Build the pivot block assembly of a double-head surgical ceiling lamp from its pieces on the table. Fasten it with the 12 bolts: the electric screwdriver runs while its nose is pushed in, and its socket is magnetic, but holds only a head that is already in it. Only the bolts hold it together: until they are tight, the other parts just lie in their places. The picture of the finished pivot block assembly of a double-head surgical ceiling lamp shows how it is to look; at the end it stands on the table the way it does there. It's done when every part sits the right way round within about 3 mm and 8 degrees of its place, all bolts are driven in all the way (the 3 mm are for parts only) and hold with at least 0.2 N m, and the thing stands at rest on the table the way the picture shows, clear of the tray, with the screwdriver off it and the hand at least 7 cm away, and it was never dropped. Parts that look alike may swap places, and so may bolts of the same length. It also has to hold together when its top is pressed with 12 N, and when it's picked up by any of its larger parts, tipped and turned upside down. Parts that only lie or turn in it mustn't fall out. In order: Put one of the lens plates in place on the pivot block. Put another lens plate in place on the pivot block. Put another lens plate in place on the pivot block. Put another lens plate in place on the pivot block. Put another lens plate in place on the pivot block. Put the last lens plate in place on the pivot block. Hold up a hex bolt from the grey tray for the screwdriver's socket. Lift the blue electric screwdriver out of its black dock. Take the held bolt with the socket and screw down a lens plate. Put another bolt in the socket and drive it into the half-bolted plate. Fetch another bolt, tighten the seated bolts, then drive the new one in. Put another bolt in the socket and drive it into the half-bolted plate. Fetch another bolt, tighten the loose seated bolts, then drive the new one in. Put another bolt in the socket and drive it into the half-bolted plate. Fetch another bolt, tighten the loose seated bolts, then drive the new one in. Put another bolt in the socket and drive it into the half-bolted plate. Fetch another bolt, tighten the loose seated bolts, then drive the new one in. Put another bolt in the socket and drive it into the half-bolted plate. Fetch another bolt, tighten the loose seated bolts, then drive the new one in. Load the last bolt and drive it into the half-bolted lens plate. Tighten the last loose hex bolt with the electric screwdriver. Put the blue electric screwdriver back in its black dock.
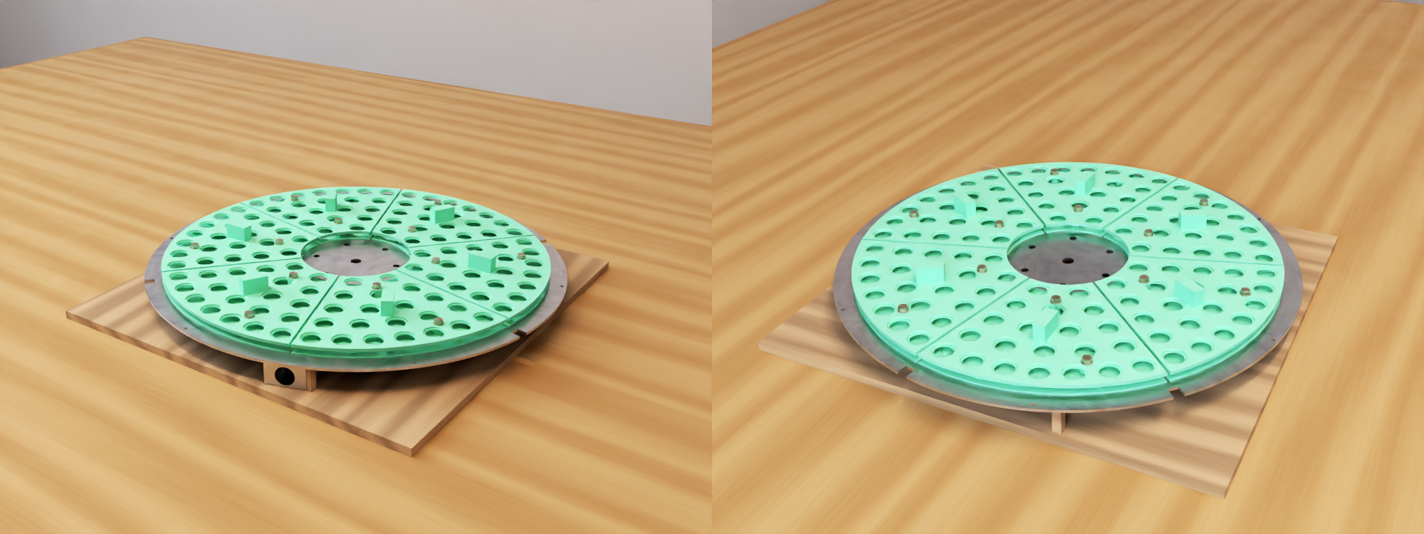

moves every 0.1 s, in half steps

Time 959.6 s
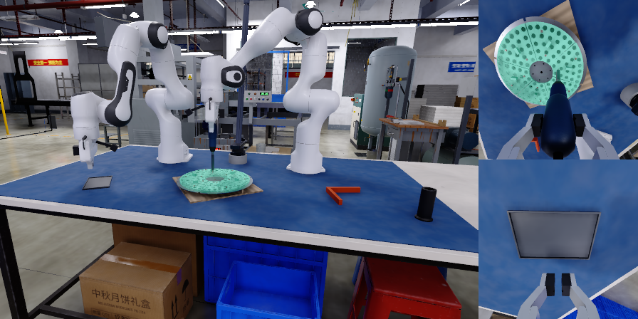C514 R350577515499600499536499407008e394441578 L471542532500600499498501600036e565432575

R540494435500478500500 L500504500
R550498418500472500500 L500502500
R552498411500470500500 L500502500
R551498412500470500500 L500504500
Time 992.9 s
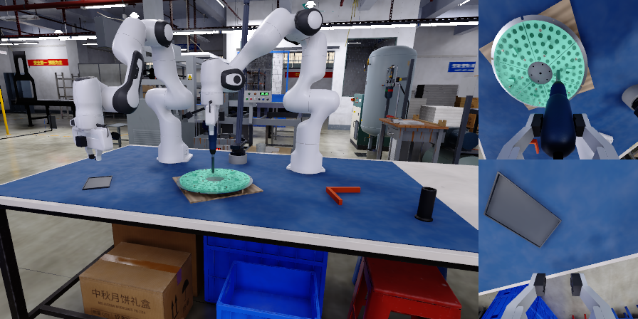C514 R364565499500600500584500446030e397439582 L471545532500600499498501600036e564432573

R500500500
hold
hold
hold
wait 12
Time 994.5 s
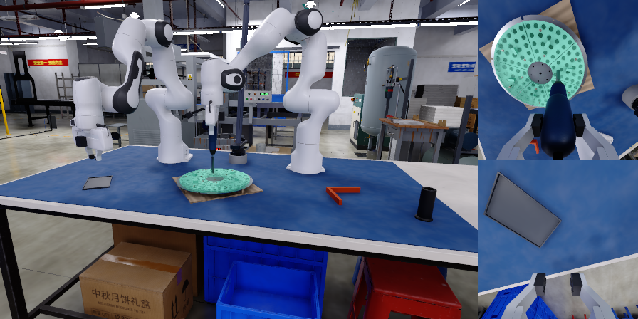C514 R364565498500600500584500446030e397439582 L471545532500600499498501600036e564432573

hold
hold
hold
hold
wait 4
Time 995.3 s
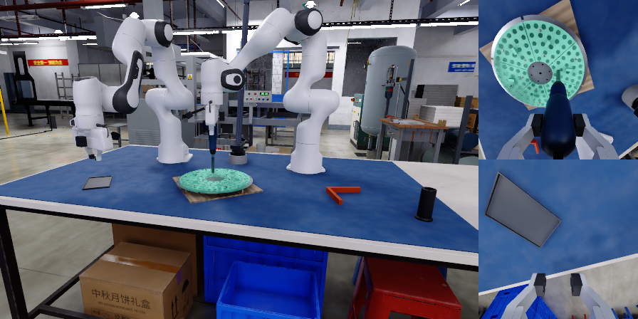C514 R364565498500600500584500446030e397439582 L471545532500600499498501600036e564432573

hold
hold
hold
hold
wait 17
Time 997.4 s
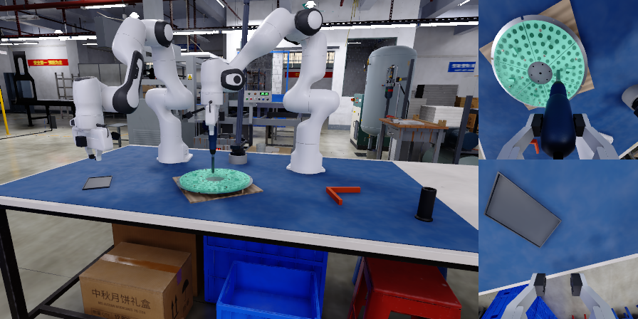C514 R364565498500600500584500446030e397439582 L471545532500600499498501600036e564432573

hold
hold
hold
hold
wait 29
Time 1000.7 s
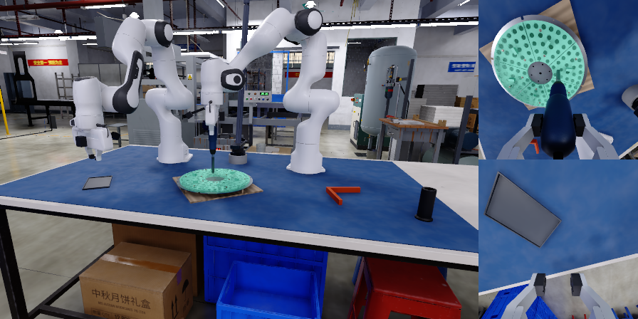C514 R364565498500600500584500446030e397439582 L471545532500600499498501600036e564432573

hold
hold
hold
hold
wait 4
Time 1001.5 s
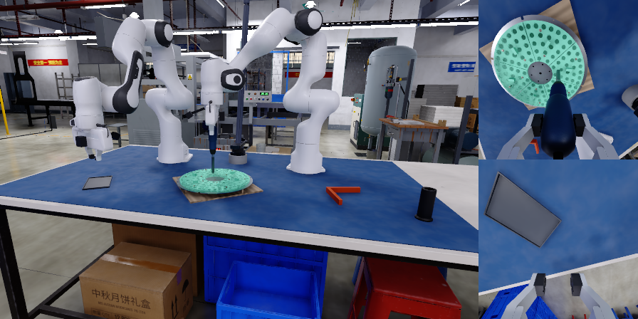C514 R364565498500600500584500446030e397439582 L471545532500600499498501600036e564432573

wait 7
L500504500
hold
L500506502
L500508502
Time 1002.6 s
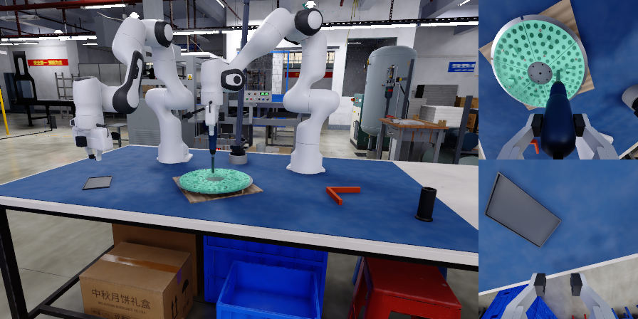C514 R364565498500600500584500446030e397439582 L471545532500600499497501600036e564432572

hold
L500508500
hold
hold
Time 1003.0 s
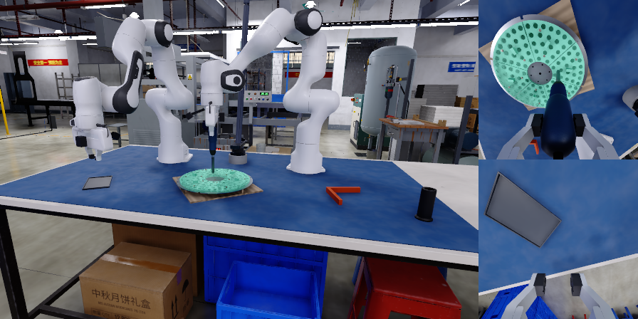C514 R364565498500600500584500446030e397439582 L471546532500600499497501600036e564432572

hold
hold
hold
L502506501
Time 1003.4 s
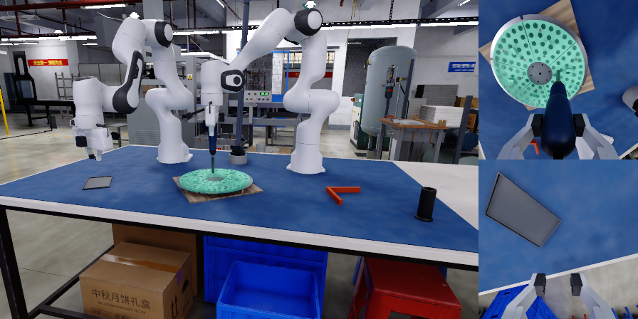C514 R364565498500600500584500446030e397439582 L471546532500600499497501600036e564432572

hold
hold
L500506500500500500500
hold
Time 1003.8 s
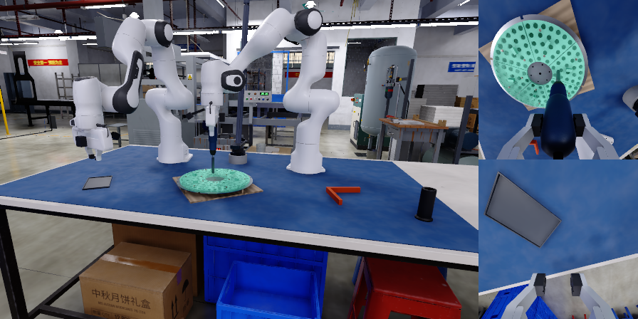C514 R364565498500600500584500446030e397439582 L471546533500600498497502600036e564432572

hold
L500506500
hold
hold
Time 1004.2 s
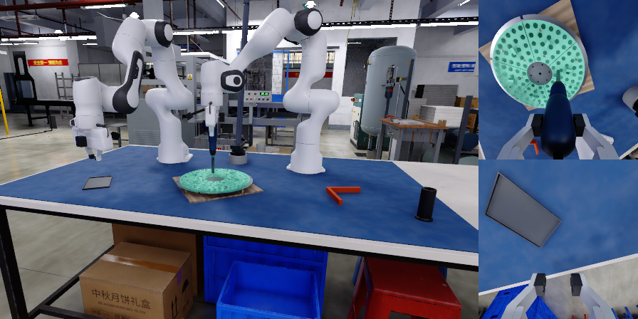C514 R364565498500600500584500446030e397439582 L471546532500600498497502600036e564432572

L502506500
hold
hold
L500506500
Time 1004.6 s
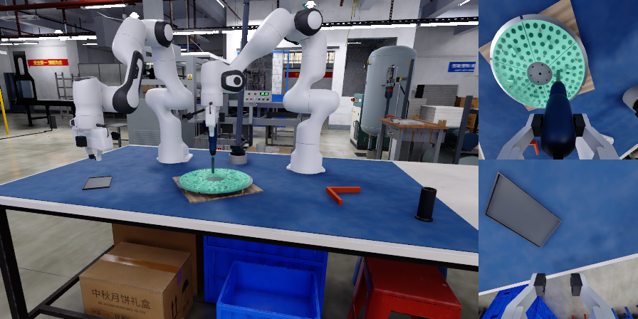C514 R364565498500600500584500446030e397439582 L471546532500600499497501600036e564432572

L500508500
hold
hold
hold
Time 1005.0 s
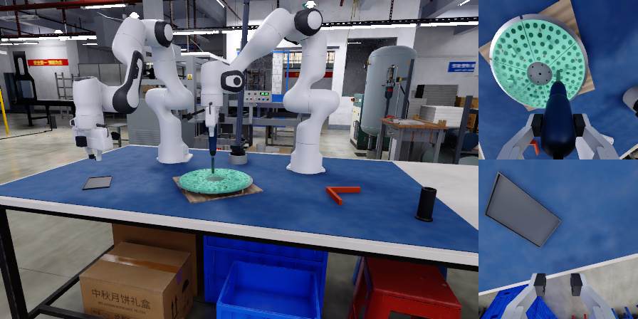C514 R364565498500600500584500446030e397439582 L471546532500600499497501600036e564433571

hold
hold
hold
L502506500
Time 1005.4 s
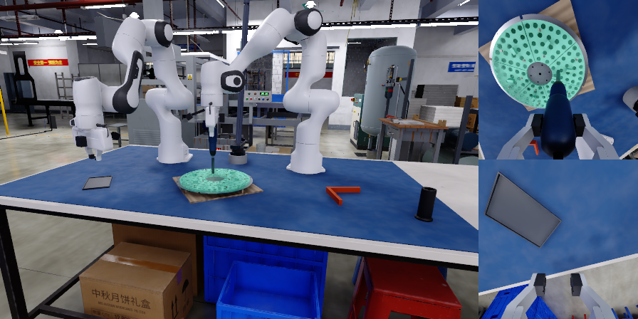C514 R364565498500600500584500446030e397439582 L471547532500600499497501600036e564433571

hold
hold
hold
hold
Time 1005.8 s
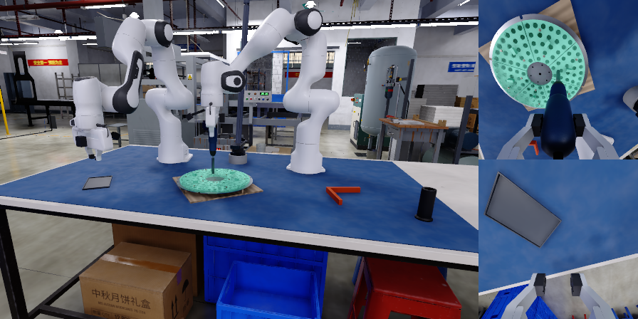C514 R364565498500600500584500446030e397439582 L471547532500600499497501600036e564433571

L500506500
hold
hold
hold
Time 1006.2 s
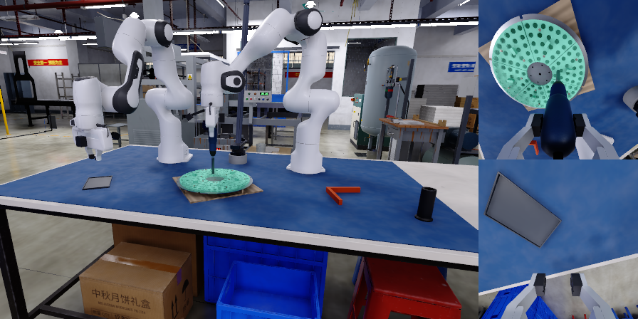C514 R364565498500600500584500446030e397439582 L471547532500600499497501600036e564433571

hold
hold
L500506502
hold
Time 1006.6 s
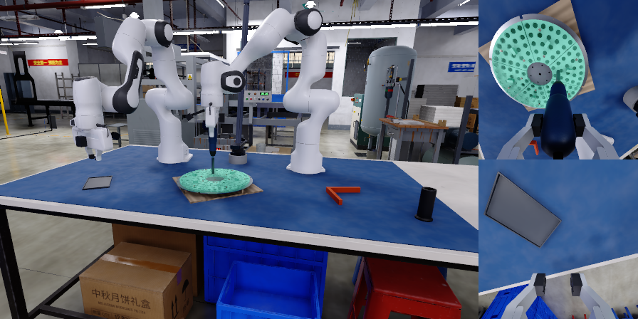C514 R364565498500600500584500446030e397439582 L471547532500600499497501600036e564433571

hold
hold
hold
hold
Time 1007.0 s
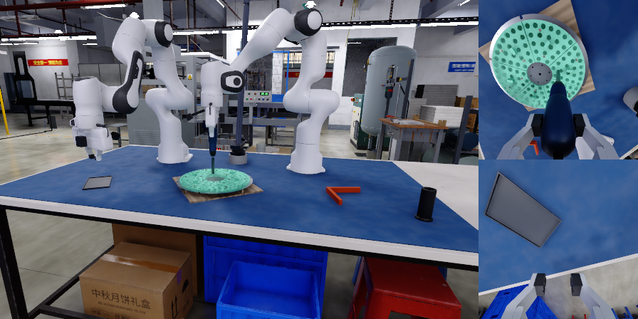C514 R364565498500600500584500446030e397439582 L471547533500600498497502600036e564433571

hold
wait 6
L502504500
L502500500
L502492501
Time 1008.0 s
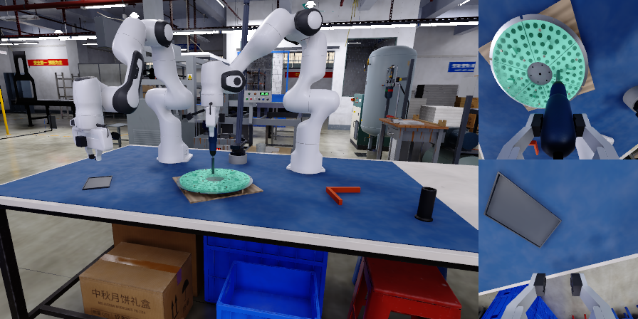C514 R364565498500600500584500446030e397439582 L471547532500600499497501600036e564433572

L500482502
L499474502
L489474513
L478484528
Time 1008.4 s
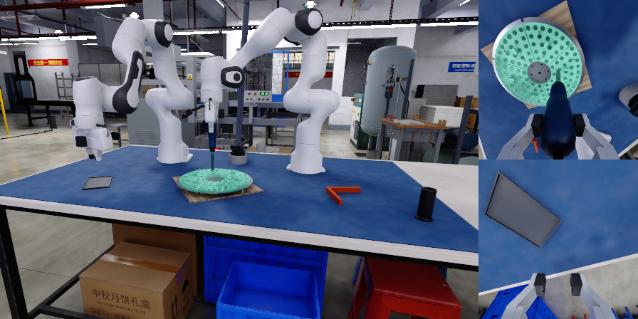C514 R364565498500600500584500446030e397439582 L469542535500600499497501600036e565432575

L467492541
L464496546
L469500541
L475500531
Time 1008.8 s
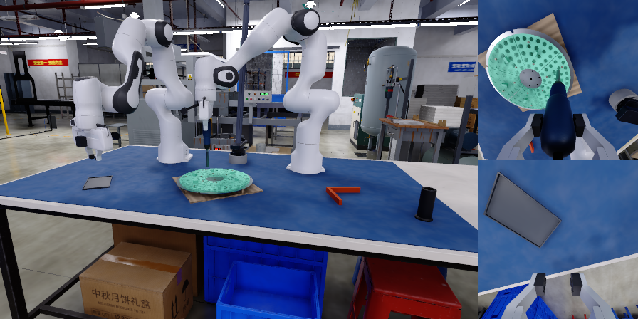C514 R364565498500600500584500446030e397439582 L463542543500600498497502600036e563433573

L484504520
L492506508
L498506500
L500502500
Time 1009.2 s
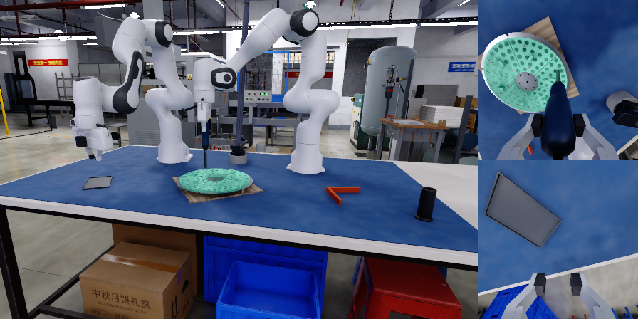C514 R364565498500600500584500446030e397439582 L461543545500600498498502600036e562433571

hold
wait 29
L500500500
L500504500
L502508500
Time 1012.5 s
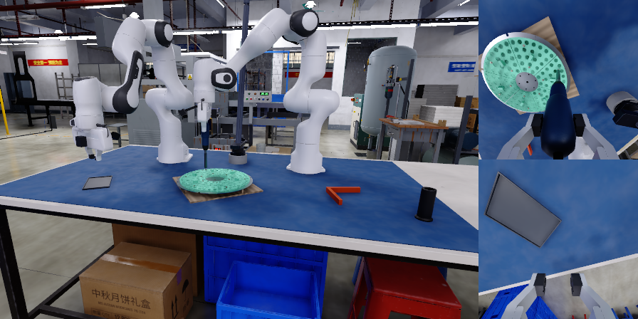C514 R364565498500600500584500446030e397439582 L461544545500600498497502600036e562433570

L502508500
L500506500
L500506500
L500506502
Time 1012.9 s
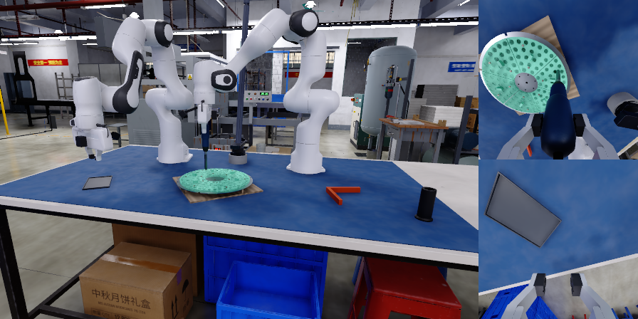C514 R364565498500600500584500446030e397439582 L461545545500600498497502600036e561433569

L500508502
L502508501
L502508500
L502508500
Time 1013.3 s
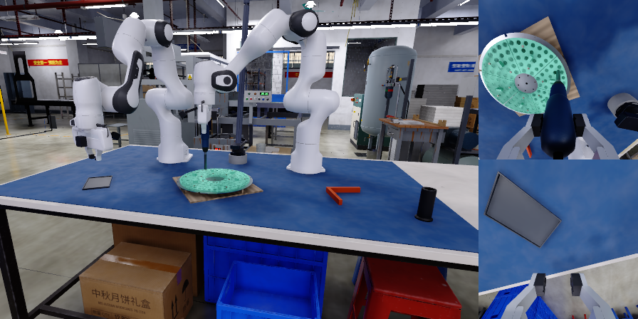C514 R364565498500600500584500446030e397439582 L461546545499600498498502600036e561433569

L504510499
L502510500
L502510501
L502508501
